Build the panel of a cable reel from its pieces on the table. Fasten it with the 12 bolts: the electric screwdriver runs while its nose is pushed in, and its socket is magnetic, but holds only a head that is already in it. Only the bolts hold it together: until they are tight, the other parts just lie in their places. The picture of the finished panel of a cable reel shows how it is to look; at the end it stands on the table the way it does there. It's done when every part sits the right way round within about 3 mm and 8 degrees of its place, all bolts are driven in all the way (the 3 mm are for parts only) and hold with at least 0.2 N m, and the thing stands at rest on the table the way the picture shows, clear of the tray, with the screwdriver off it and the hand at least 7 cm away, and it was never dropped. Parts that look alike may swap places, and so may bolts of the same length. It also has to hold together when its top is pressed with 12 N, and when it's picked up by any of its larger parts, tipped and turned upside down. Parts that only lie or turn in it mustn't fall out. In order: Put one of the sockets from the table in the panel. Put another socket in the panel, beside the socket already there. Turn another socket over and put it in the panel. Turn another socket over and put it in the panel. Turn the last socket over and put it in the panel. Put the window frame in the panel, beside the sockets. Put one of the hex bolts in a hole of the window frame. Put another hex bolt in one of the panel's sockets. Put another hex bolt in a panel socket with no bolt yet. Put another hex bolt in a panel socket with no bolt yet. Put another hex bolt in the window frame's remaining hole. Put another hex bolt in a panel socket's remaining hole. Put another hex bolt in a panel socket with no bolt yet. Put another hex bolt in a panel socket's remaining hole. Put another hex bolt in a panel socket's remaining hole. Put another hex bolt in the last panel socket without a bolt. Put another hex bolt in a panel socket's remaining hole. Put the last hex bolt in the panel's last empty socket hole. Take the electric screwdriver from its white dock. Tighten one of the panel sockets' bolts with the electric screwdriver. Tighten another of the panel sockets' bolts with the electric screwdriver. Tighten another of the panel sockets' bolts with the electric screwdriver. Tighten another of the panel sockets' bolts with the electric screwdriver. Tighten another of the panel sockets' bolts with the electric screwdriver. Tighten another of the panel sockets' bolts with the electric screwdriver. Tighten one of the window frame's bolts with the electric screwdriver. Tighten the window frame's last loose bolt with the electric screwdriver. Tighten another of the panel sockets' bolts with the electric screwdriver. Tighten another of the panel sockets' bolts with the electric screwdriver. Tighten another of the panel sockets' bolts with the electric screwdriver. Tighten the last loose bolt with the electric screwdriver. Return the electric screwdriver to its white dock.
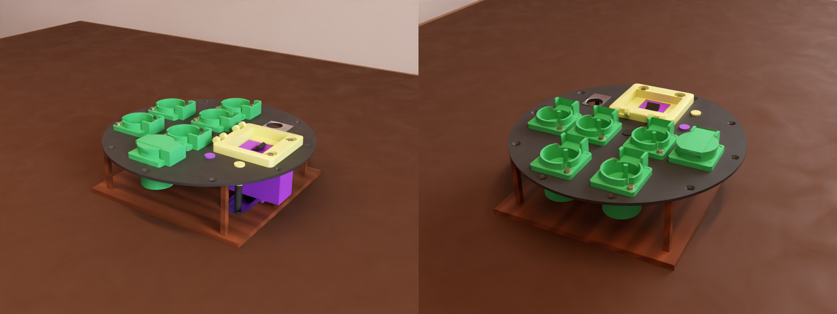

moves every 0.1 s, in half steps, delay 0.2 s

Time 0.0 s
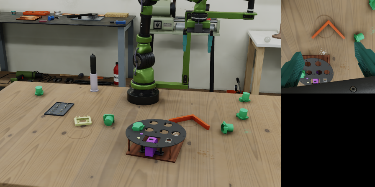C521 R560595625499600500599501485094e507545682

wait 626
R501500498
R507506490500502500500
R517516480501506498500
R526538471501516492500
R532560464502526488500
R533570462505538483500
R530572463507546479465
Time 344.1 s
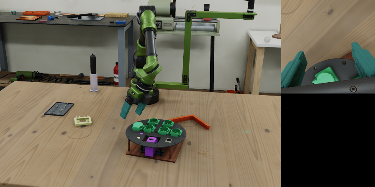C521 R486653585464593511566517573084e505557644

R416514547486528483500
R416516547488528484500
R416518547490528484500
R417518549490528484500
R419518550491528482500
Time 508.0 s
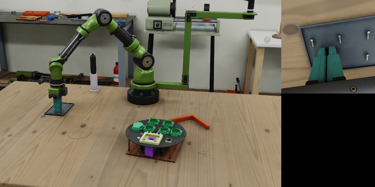C521 R400675643496600500515500599006e455565665

R527456473499510496500
R547456456496518492500
R561464446495530488500
R566474443497540482500
R564484449498546480500
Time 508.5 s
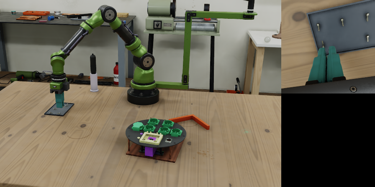C521 R406666637499600499522501597006e461560665

R561490454497550478500
R558494457499550477500
R554494456501548477500
R554492454503548476500
R554492454505548477500
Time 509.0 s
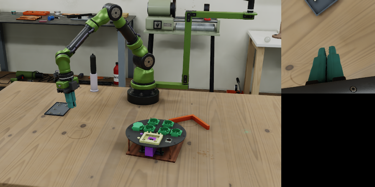C521 R423661624515599494561495579006e466558661

R554492456506548475500
R551490457508548475500
R554490456510548474500
R554492454512546475500
R557492453513544473500
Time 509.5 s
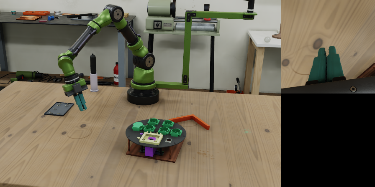C521 R437659612533594489587475544006e468559657

R556490455515544473500
R554488454517544472500
R552488454517544472500
R553488452520542471500
R555488452520540471500
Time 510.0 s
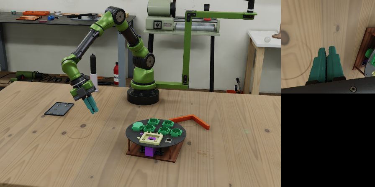C521 R452657599549586484587450500006e470561651

R555488452522538469500e513512473
R552488454524538470500
R551488451526538471500
R552488447527536469500
R552488447527534469500
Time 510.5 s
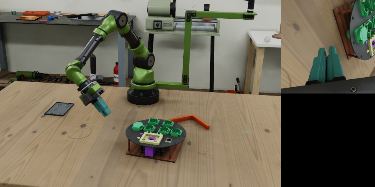C521 R467653586564574479563434459006e473564644

R552488447529532467500
R552486449529532467500
R554486450531530468500
R550486449532528466500
R546486447534528467500
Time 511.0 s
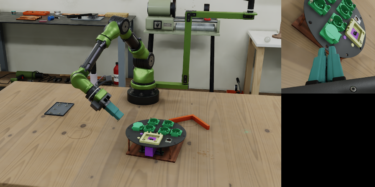C521 R481650572576560475525437426006e475569637

R546488447534526467500
R548490448536524467500
R551492445536522465500
R554492442536520467500
R562496436533516469500
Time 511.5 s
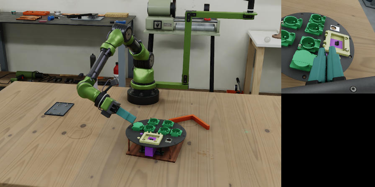C521 R495647558585544472488463408006e479577628

R565500435527514473500
R558510443519510481500
R544520453512506489500
R526526471506504495500
R512526487
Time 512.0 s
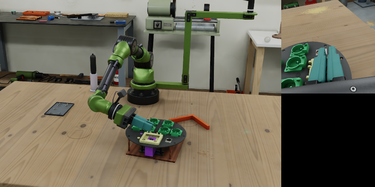C521 R511646542591529470470495405006e484588619

R503520497
R500514500
R498508499
hold
hold
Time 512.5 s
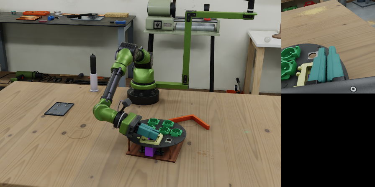C521 R515652538591528469468498405006e486594616

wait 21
R500502500
R498502499
hold
hold
R500502500
